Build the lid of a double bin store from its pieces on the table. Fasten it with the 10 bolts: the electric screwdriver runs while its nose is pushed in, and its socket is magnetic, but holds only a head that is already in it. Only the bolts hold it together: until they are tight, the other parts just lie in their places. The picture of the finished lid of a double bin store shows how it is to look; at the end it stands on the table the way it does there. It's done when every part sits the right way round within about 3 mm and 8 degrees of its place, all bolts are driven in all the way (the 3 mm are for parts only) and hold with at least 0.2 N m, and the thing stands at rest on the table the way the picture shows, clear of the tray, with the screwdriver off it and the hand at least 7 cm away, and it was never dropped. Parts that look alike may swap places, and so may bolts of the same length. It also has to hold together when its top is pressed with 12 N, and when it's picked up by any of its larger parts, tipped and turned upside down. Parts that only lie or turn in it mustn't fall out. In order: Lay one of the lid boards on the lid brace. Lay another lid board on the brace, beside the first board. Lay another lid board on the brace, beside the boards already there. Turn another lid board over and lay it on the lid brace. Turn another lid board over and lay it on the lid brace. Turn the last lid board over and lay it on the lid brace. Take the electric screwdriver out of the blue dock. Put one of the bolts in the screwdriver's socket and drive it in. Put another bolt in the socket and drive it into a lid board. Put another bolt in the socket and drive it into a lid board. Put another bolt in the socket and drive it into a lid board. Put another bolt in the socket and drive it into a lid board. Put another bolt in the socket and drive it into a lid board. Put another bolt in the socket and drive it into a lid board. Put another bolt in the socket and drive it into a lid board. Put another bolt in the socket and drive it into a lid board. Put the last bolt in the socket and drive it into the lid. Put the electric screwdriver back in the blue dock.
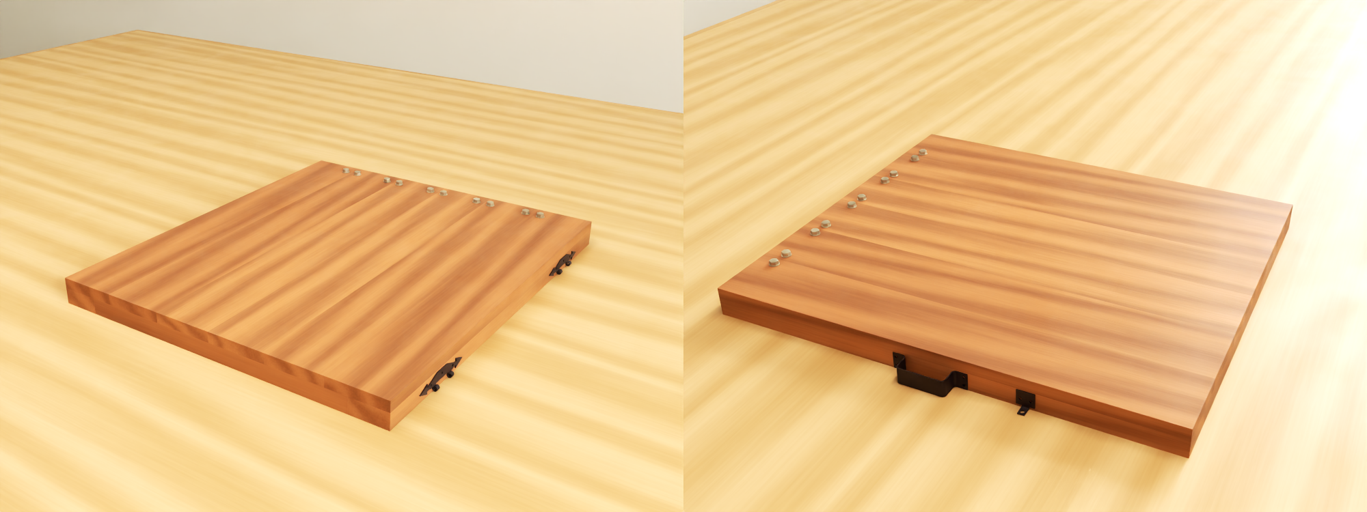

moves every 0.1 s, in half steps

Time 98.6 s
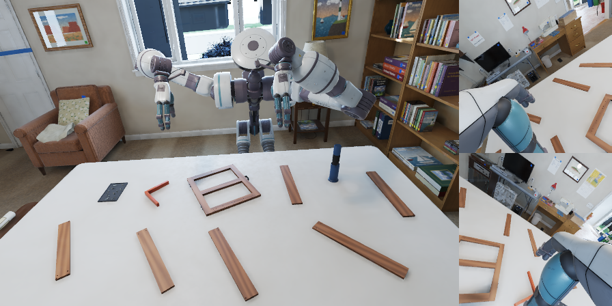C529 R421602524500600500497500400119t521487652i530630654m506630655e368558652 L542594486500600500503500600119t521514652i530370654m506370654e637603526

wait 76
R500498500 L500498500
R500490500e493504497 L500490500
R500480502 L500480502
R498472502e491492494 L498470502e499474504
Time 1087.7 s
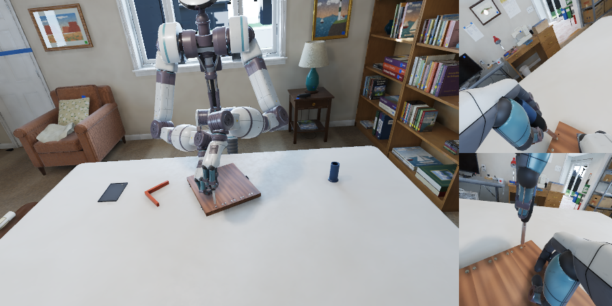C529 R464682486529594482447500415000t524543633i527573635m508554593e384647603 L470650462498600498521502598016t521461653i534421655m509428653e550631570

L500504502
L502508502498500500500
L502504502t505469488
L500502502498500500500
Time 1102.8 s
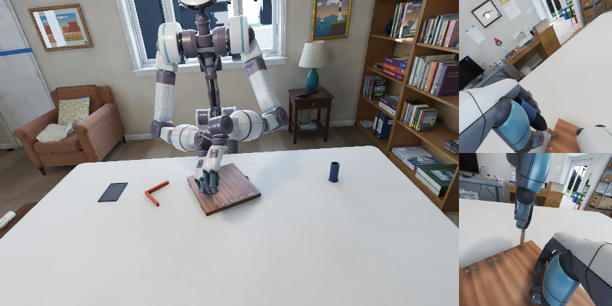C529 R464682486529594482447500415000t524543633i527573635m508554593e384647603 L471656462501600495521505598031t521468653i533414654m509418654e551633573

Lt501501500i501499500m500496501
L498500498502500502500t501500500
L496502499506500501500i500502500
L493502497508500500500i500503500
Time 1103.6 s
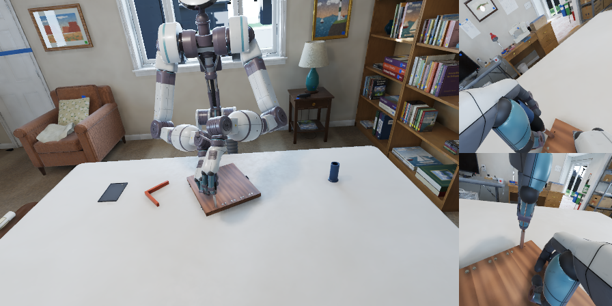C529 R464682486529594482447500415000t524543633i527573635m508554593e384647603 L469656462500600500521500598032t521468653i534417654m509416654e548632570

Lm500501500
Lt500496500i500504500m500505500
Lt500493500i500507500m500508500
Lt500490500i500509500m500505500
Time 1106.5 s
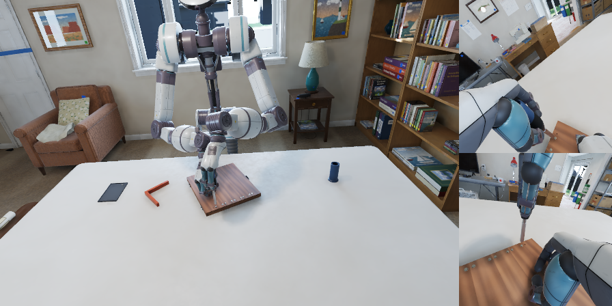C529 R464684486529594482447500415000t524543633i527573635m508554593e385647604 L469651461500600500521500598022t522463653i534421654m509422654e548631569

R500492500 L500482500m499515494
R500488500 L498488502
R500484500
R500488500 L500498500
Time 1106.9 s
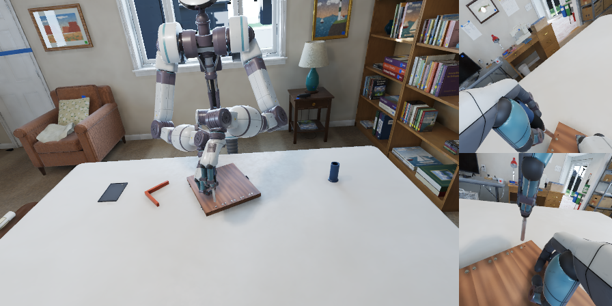C529 R464681486529594482447500415000t524543633i527573635m508554593e385647603 L469648462500600500521500598022t522463653i533421654m508422654e548631568

hold
hold
hold
Lt502469489
hold
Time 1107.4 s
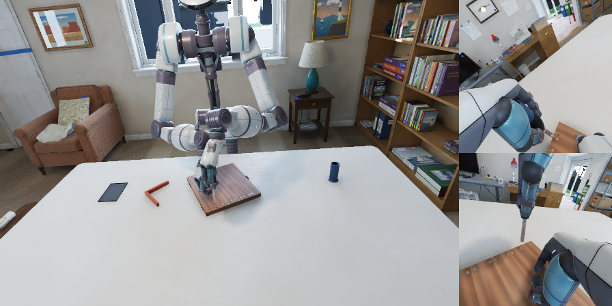C529 R464681485529594482447500415000t524543633i527573635m508554593e385647603 L469648461500600500521500598022t522463653i533421654m508422654e548631568

hold
hold
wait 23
Lt502469489
hold
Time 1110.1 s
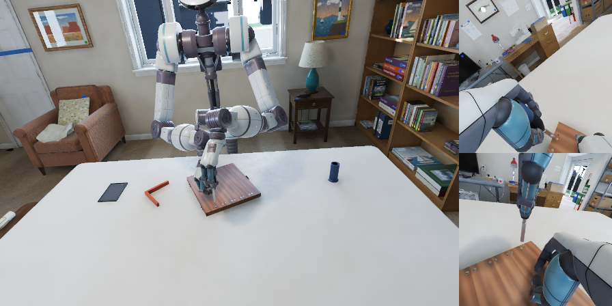C529 R464681486529594482447500415000t524543633i527573635m508554593e385647603 L469648461500600500521500598022t521463653i533421654m508422654e548631568

hold
hold
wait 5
R500498502
R500492502 L500492502
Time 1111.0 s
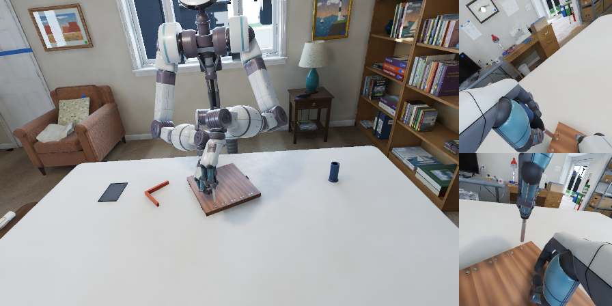C529 R464680486529594482447500415000t524543633i527573635m508554593e385647603 L469648461500600500521500598022t521463653i533421654m508422654e548631568

R498486500500496500500 L500484502
R496470499498492500500 L503470505497498503500
R492454502498486502500e470486484 L506460511495498505500
R488438502498480502500 L508446521491498508500
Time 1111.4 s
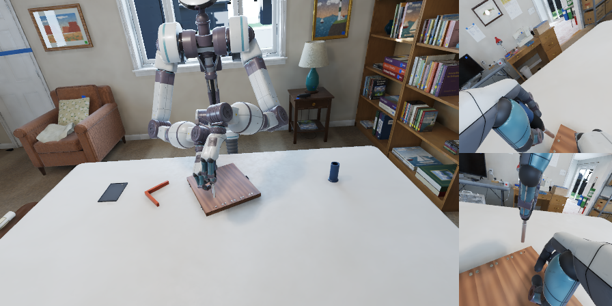C529 R463673486529594484454499411000t524543633i527573635m508554593e381646602 L470641463497600497520503598022t521463653i533421654m508422654e550630568

R484426503497474503500 L508436529490498510500
R477422507497468505500e433468473 L508436539488498511500
R471418506497466505500 L510436547486496511500
R462420506497466505500 L508448560486496513500
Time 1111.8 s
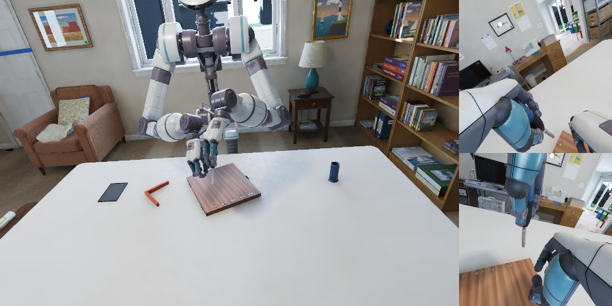C529 R457656487529595487476495403000t524543633i527573635m508554593e368639596 L472627472488598487517515597022t521463653i533421654m508422654e554632574

R457424507497466505500e413450477 L507464570487496515500
R449430511497464503500 L504484579486496513500
R441434512498464502500 L503502583488496513500e533528587
R435440514499466504500 L502526579488498513500
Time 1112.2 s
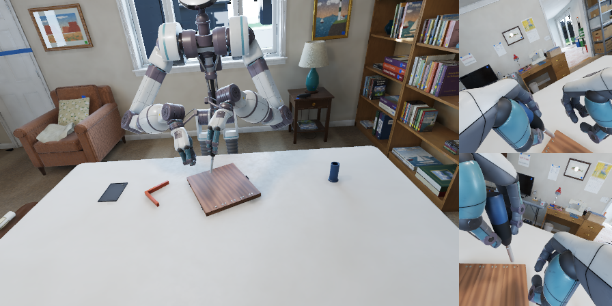C529 R446641490528596492502491400000t524543633i527573635m508554593e349628593 L472625488479595476512527596022t520463653i533421654m508422654e560638590

R433444512497466505500 L505546573486498513500
R430452515497464503500 L507562560488496513500
R424456516498464502500 L506562548490496510500
R420464517498466502500 L505556534491498508500
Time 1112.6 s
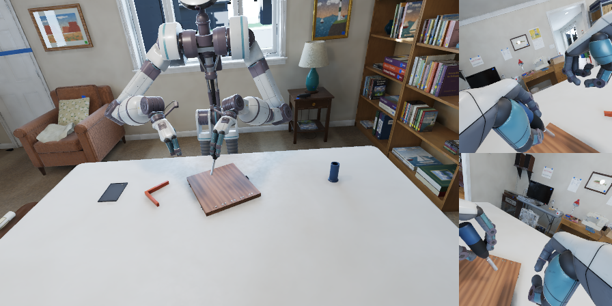C529 R430631493525597496528489405000t524543633i527573635m508554593e329612596 L473637500471590468507536593022t520463653i533421654m508422654e565644615

R418470517497466503500 L505548522493500506500
R418476517497464505500 L502534512497500503500m500516493
R416480518499464504500 L501518506
R414488518498466502500 L502506502498498500500
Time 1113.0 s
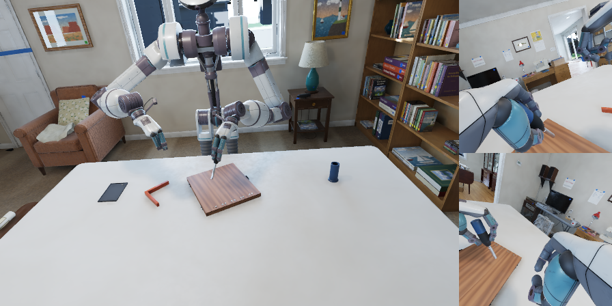C529 R413626498522598500552488416000t524543633i527573635m508554593e313595603 L473644502470589465506538592022t520463653i533421654m509422654e566644625

R412494519498466502500 L500502500i498516495
R412500521499466504500 L498500500500500500500
R412504519497466505500 L500498500
R414512518497466503500
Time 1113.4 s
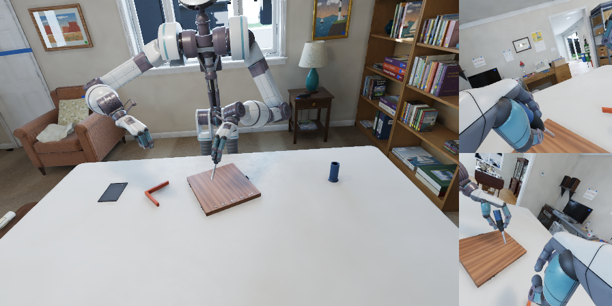C529 R394627502518598502572488432000t524543633i527573635m508554593e304581611 L473644502469589465506539592022t520463653i534421654m509422654e566644626

R416518520499466504500
R416524520499464504500
R418530519497464505500 Lt504469488
R420536517497466505500
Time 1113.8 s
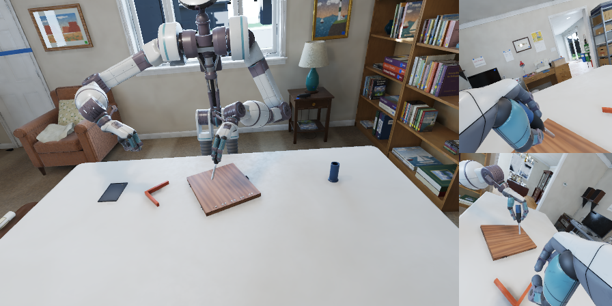C529 R376632506515599503588488453000t524543633i527573635m508554593e300576616 L473644502469589465506538592022t520463653i534421654m509422654e566644626

R424540518499466506500
R428548517499466506500
R432554514497466507500
R436562516497464507500 Lt504469489
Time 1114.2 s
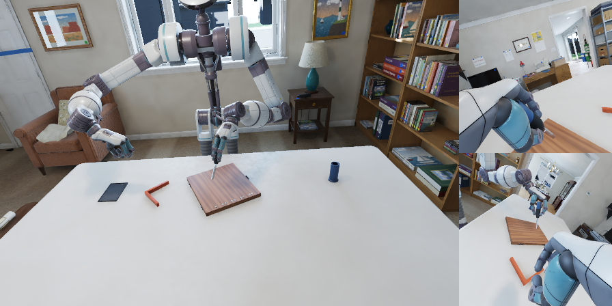C529 R361642510510599503597491478000t524543633i527573635m508554593e301578617 L473644502470589465506538592021t520463652i534421654m509422654e566644626

R442566514497464507500
R448572513497466507500
R455576511497466507500
R464580512497466507500e519530474
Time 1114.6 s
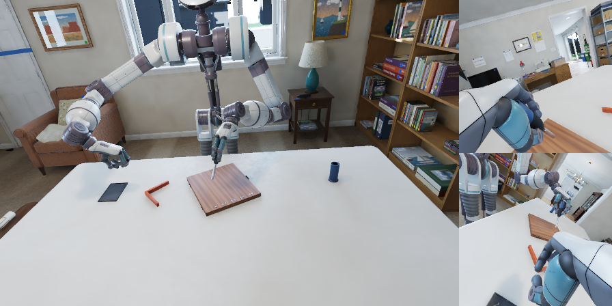C529 R350658512506600502600494504000t524543633i527573635m508554593e304584614 L473644502470589465506538592022t521464653i534421654m509422654e566644626

R469582509498466509500
R475582505498468509500
R483580506497472507500
R489568504499476506500
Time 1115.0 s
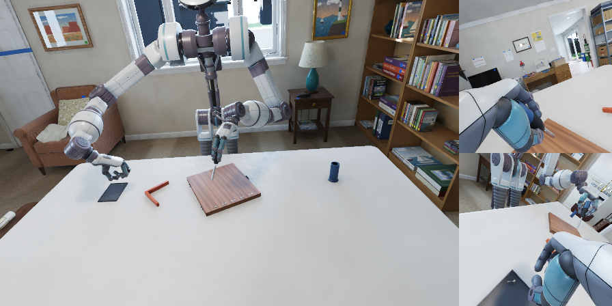C529 R345675514502600500597498526000t524543633i527573635m508554593e309591608 L473644502470589465506538592022t521464653i534421654m509422654e566644626

R493554504499482504500
R496536501498490502500
R498524502 Lt505468489
R500510500500498502500
